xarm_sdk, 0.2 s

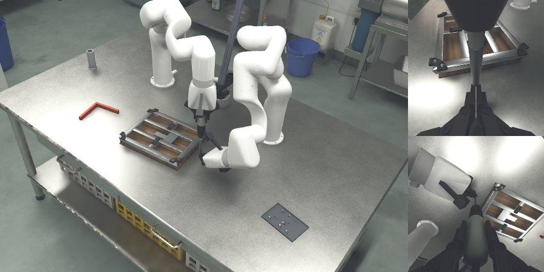R 400 204 1016, 0 0 -100, 55 -84 0, 31. L 403 230 816, -7 -83 -56, -100 9 0, 2. Camera 1370 960 1989, -60 -46 -66, -63 78 3
right.set_servo_cartesian([400.1, 204.3, 1016.3, -179.9, 0.1, 33.2])
right.set_gripper_position(295)
left.set_servo_cartesian([402.5, 230.4, 815.6, -179.9, -56.0, -95.0])
left.set_gripper_position(18)

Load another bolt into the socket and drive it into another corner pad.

right.set_servo_cartesian([400.2, 204.3, 1017.3, -179.9, 0.1, 45.2])
right.set_gripper_position(0)
left.set_servo_cartesian([402.2, 230.3, 815.6, -179.9, -56.1, -95.0])
left.set_gripper_position(0)
